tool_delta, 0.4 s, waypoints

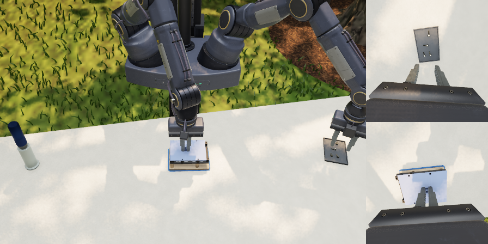R 12 857 766, 0 100 -1, -100 0 -2, 7. L 534 835 760, 1 100 0, 90 -1 -44, 40. Base. Camera 920, 0 69 72, 100 0 0

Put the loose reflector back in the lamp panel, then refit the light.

R500500501500500499517 L500500500 B500500500
